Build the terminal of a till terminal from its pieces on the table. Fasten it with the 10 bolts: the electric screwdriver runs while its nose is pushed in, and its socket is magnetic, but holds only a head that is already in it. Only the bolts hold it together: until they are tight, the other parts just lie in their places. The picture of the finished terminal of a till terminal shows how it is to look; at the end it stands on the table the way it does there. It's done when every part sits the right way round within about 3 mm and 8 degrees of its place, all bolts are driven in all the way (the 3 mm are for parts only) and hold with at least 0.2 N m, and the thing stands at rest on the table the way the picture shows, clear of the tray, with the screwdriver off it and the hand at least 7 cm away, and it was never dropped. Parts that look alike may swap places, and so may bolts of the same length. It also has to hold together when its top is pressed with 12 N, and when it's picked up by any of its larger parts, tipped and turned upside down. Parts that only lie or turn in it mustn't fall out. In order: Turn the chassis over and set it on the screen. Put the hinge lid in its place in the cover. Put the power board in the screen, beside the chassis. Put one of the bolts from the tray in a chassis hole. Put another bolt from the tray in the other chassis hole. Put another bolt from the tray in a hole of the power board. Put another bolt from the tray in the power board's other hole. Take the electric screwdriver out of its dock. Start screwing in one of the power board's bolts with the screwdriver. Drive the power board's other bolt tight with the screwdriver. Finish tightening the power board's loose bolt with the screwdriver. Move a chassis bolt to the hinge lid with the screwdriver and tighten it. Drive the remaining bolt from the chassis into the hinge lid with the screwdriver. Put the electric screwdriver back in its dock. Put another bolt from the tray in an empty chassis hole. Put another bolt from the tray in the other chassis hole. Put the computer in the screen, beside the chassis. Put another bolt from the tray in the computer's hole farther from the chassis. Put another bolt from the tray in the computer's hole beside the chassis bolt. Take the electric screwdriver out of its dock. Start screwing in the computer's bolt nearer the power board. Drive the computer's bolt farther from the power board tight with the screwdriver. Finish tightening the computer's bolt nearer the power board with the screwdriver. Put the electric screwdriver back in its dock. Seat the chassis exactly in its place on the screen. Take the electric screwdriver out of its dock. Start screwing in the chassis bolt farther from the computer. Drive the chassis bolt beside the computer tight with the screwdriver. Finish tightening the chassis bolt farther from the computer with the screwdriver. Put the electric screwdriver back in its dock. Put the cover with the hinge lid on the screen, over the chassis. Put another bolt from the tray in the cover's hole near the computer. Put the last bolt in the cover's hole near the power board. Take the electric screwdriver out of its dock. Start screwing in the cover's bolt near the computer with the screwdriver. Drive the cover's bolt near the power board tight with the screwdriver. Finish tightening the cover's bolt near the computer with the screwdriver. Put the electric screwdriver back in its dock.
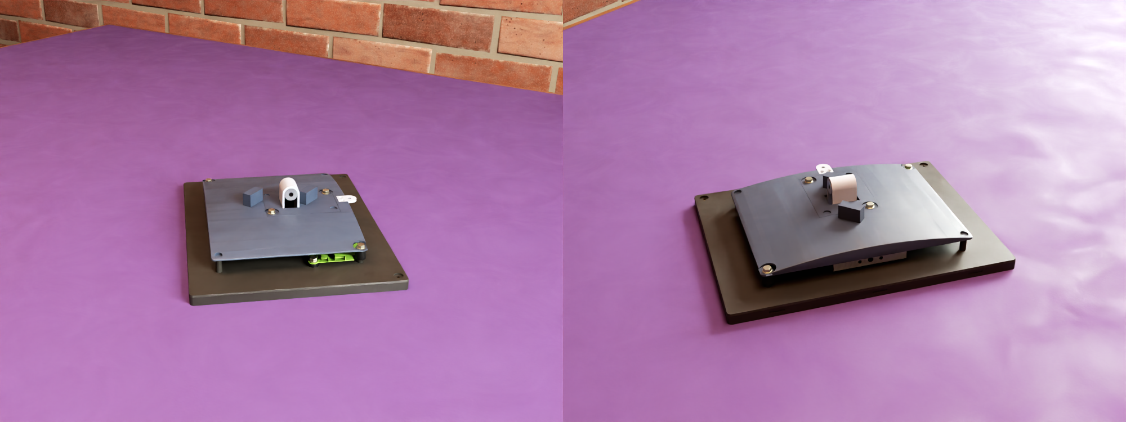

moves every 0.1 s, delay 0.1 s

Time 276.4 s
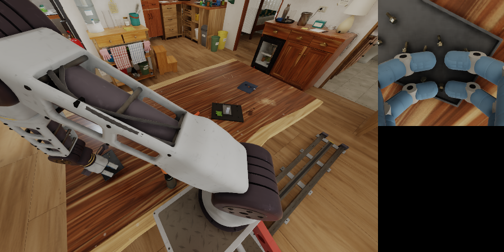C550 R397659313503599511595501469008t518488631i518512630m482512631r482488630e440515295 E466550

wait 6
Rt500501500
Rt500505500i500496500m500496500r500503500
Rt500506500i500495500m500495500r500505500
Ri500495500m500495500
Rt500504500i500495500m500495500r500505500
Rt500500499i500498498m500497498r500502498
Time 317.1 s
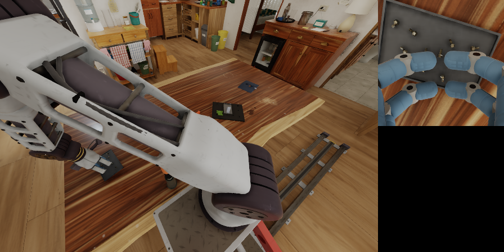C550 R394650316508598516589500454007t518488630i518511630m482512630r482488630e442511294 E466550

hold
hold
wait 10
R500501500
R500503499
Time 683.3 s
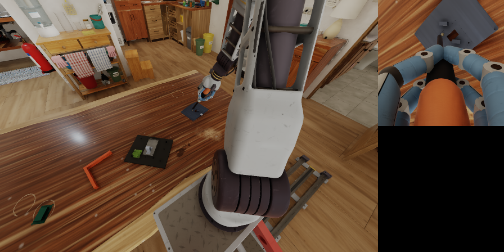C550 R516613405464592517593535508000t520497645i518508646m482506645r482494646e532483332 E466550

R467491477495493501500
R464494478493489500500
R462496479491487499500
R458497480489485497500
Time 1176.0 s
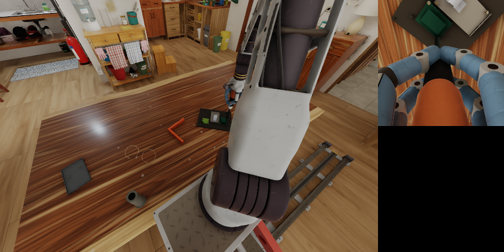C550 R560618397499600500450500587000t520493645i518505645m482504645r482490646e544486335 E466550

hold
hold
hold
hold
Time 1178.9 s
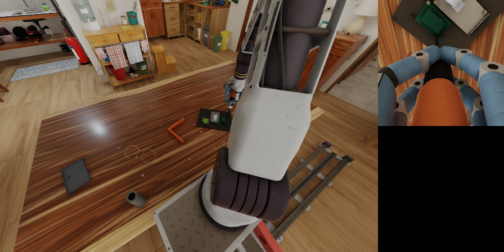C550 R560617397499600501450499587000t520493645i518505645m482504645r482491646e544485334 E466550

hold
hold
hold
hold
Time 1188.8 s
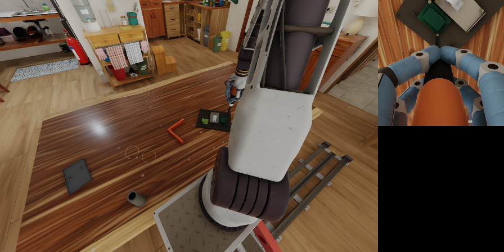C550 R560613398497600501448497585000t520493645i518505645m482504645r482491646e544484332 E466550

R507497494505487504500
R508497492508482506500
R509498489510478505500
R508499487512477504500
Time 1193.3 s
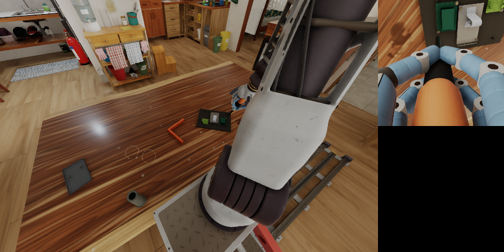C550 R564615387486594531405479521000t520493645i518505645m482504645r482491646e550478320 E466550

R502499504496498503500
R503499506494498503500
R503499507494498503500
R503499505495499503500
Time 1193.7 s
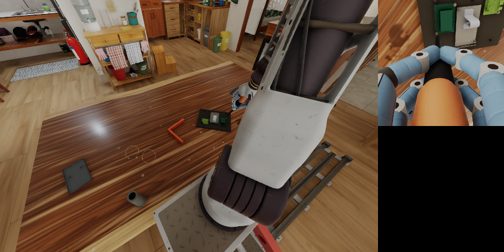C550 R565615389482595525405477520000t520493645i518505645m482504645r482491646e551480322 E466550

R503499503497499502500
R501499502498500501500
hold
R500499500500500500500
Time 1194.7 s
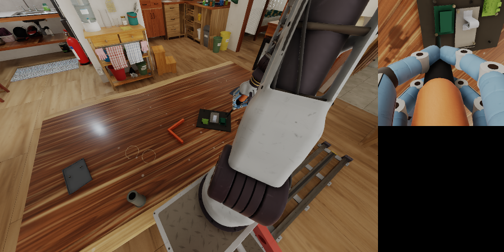C550 R566615390479596521405475521000t520493645i518505645m482504645r482491646e553482325 E466550

R500506500e500506502
R500505500
hold
R501499499
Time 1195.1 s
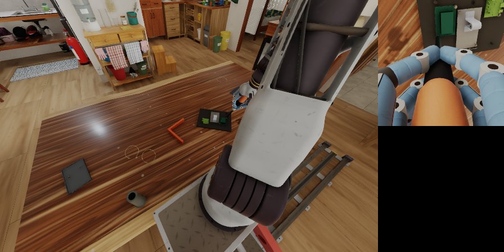C550 R566617389479596520405475520000t520493645i518505645m482504645r482491646e553482325 E466550

hold
hold
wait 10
R499499501499501499500
hold
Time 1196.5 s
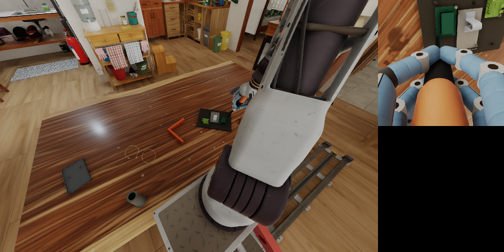C550 R566617389479596520405475521000t520493645i518505645m482504645r482491646e553482325 E466550

hold
hold
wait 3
R500500500
hold
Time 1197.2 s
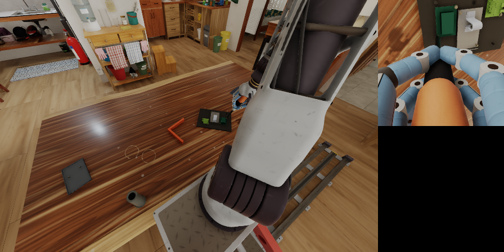C550 R566617390480596520405476522000t520493645i518505645m482504645r482491646e553482325 E466550

R500499500
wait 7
R500501500
R500502500
hold
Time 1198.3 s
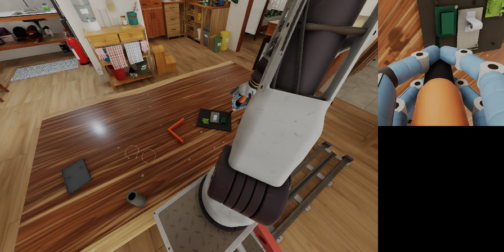C550 R566617390480596520405476522000t520493645i518505645m482504645r482491646e553482326 E466550

hold
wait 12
R500499498500501500500
R500499497501502501500
hold
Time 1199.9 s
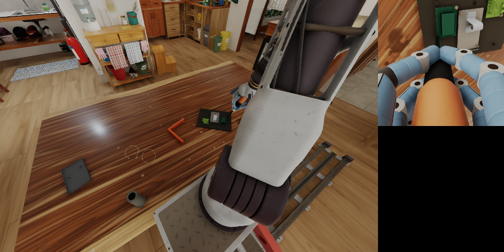C550 R565618389480596521406475523000t520493645i518505645m482504645r482491646e553482325 E466550

hold
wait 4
R500499501
hold
hold
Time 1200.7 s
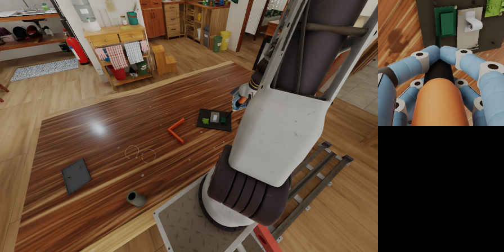C550 R565618389480596521406475523000t520493645i518505645m482504645r482491646e553482325 E466550

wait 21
R500500500
R500502500
R500503500
hold
R501500499
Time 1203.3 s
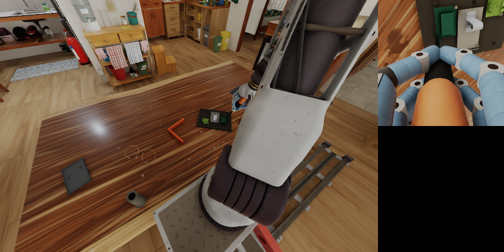C550 R565618389480596521406475523000t520493645i518505645m482504645r482491646e553483326 E466550

hold
hold
hold
hold
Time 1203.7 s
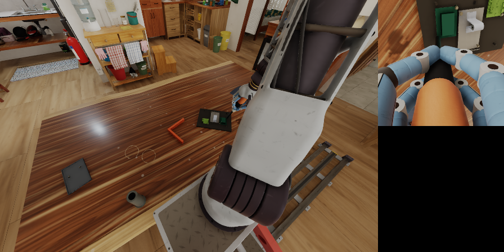C550 R566619389480596521406475523000t520493645i518505645m482504645r482491646e553483326 E466550

hold
hold
R500500500
hold
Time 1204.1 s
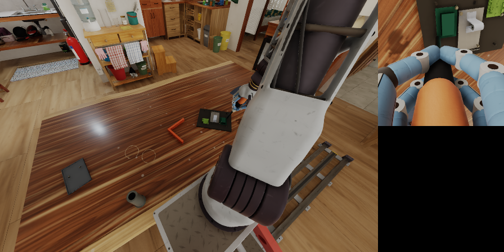C550 R566619389480596521406475523000t520493645i518505645m482504645r482491646e553483326 E466550

hold
hold
hold
hold
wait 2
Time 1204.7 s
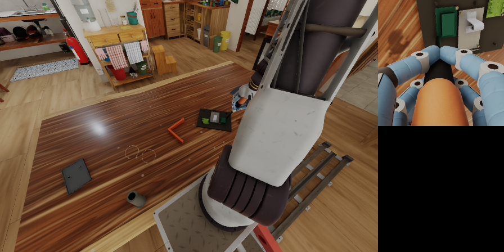C550 R566619389480596521406475523000t520493645i518505645m482504645r482491646e553483326 E466550

hold
hold
hold
hold
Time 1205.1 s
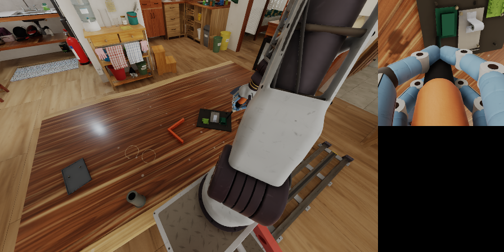C550 R566619389480596521406475523000t520493645i518505645m482504645r482491646e553483326 E466550

hold
hold
R499500501
R499500502499500499500
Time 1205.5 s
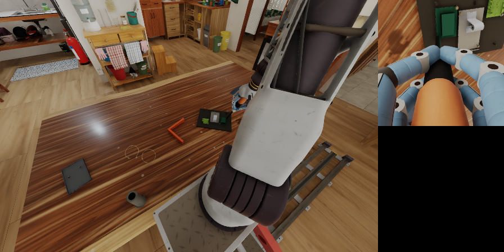C550 R566619389480596521406475523000t520493645i518505645m482504645r482491646e553483326 E466550

R498500503498500498500
R496499505498500498500
R494499507497500497500
R493499508495500496500
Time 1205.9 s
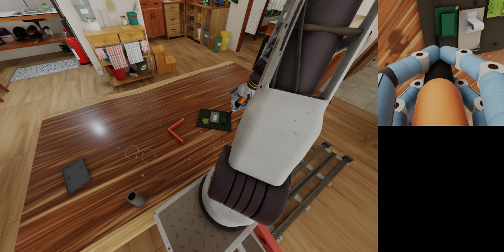C550 R565618390482597518405478524000t520493645i518505645m482504645r482491646e551483327 E466550

R493499509495500495500
R492499509495500495500
R492499509495500495500
R493499508495500495500
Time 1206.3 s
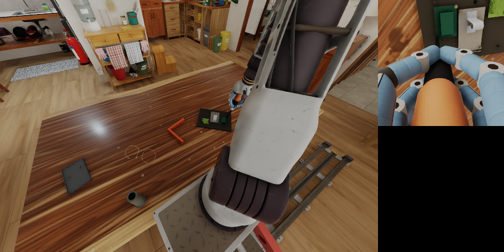C550 R562618393488599511404486525000t520493645i518505645m482504645r482491646e548484330 E466550

R494499508495500495500
R495499507496500496500
R495499506496500497500
R497499504498500497500
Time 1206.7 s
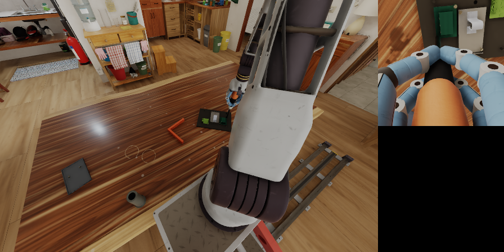C550 R560618396495600503404494526000t520493645i518505645m482504645r482491646e545485333 E466550

R498499502499500498500
Rt499510496
hold
hold
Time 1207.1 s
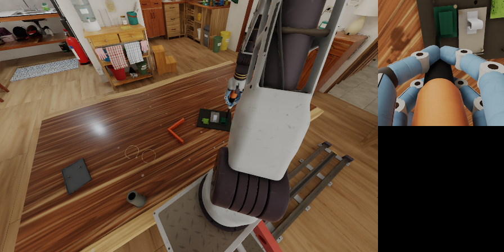C550 R559618397497600500403497526000t520494645i518505645m482504645r482491646e544486335 E466550

Ri500484492m500486492r500517492
hold
hold
hold
hold
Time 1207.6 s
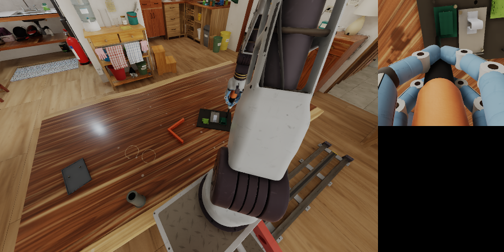C550 R559618397497600500403498526000t520494645i518506646m482504645r482491646e544486335 E466550

hold
hold
hold
hold
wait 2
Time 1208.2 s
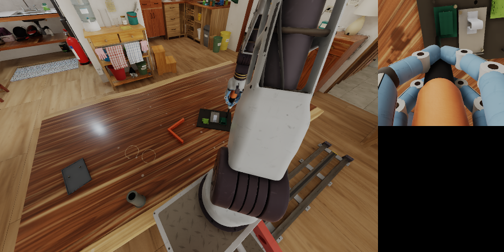C550 R559618397497600500403498526000t520494645i518506646m482504645r482491646e544486335 E466550

hold
hold
hold
hold
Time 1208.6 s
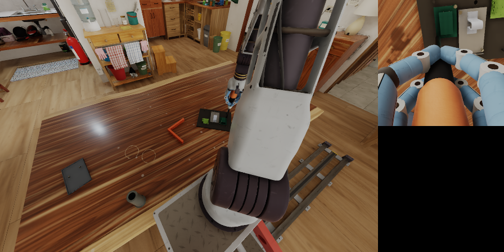C550 R559618397497600500403498526000t520494645i518506646m482504645r482491646e544486335 E466550

hold
hold
hold
hold
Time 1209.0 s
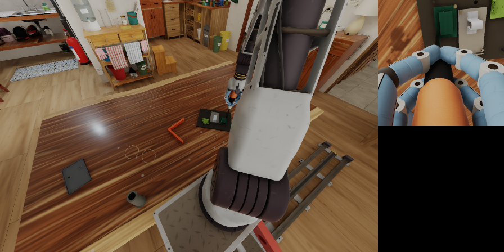C550 R559618397497600500403498526000t520494645i518506646m482504645r482491646e544486335 E466550

hold
hold
hold
hold
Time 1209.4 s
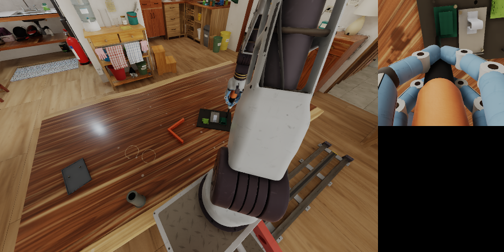C550 R559618397497600500403498526000t520494645i518506646m482504645r482491646e544486335 E466550

hold
hold
hold
hold
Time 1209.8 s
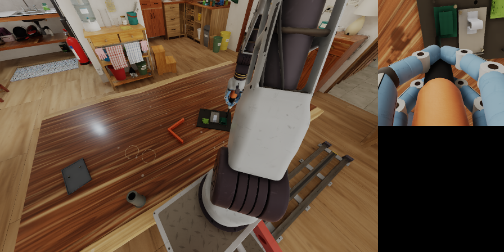C550 R559618397497600500403498526000t520494645i518506646m482504645r482491646e544486335 E466550

R499501500
R499504500
R500505500
hold
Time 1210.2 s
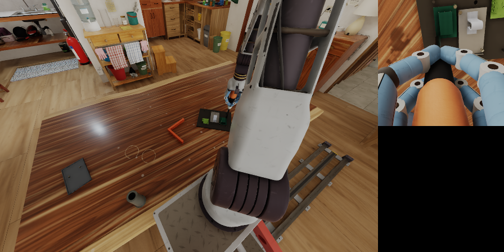C550 R559618397498600500403498526000t520494645i518505646m482504645r482491646e544486335 E466550

hold
hold
hold
hold
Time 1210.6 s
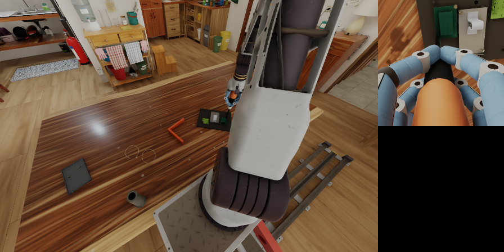C550 R559618397498600500403498526000t520494645i518506646m482504645r482491646e544486335 E466550

hold
hold
hold
hold
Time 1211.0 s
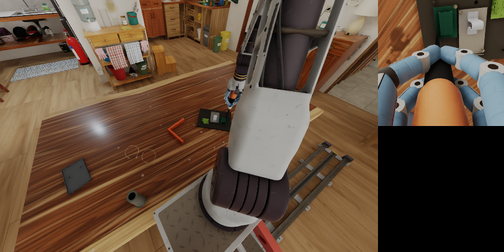C550 R559618397498600500403498526000t520494645i518506646m482504645r482491646e544486335 E466550

hold
R500502500
hold
hold
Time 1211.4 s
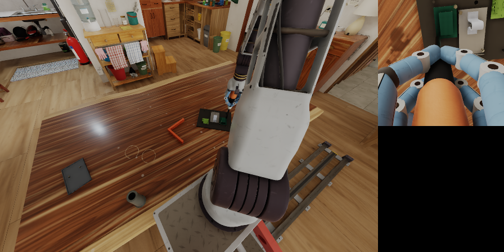C550 R559618397498600500403498526000t520494645i518505646m482504645r482491646e544486335 E466550

hold
hold
hold
hold
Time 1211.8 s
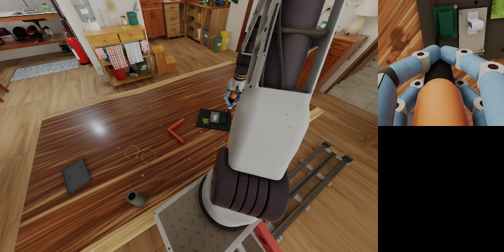C550 R559618397498600500403498526000t520494645i518506646m482504645r482491646e544486335 E466550

hold
R500503500
hold
hold
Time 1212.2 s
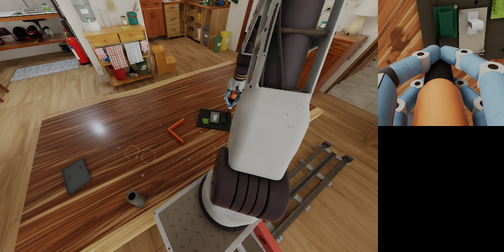C550 R559619397498600500403498526000t520494645i518505646m482504645r482491646e544486335 E466550

hold
hold
hold
hold
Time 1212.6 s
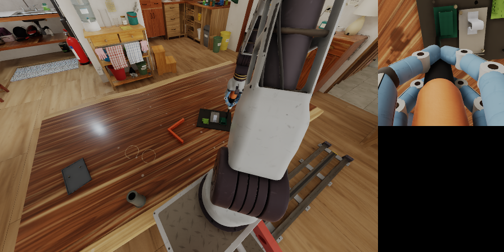C550 R559619397497600500403498526000t520494645i518505646m482504645r482491646e544486335 E466550

hold
hold
hold
hold
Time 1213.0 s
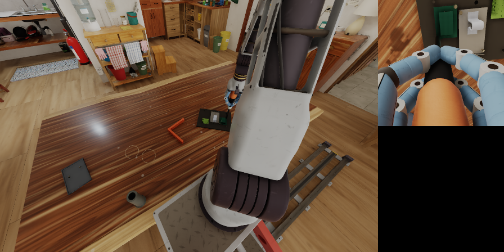C550 R559619397497600500403498526000t520494645i518506646m482504645r482491646e544486335 E466550

hold
hold
R500504500
R499507501
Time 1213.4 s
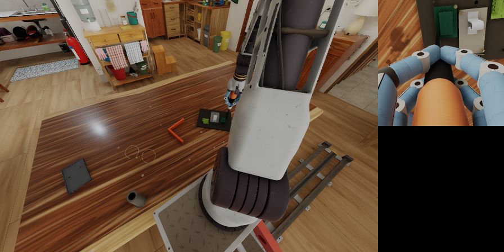C550 R559619397498600500403498526000t520494645i518506646m482504645r482491646e544487336 E466550

R499508500e499507502
R500507500
hold
Rm500486493
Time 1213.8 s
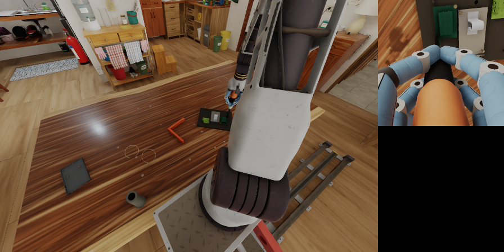C550 R559618397498600500403498526000t520494645i518505645m482504645r482491646e544486335 E466550

hold
hold
hold
hold
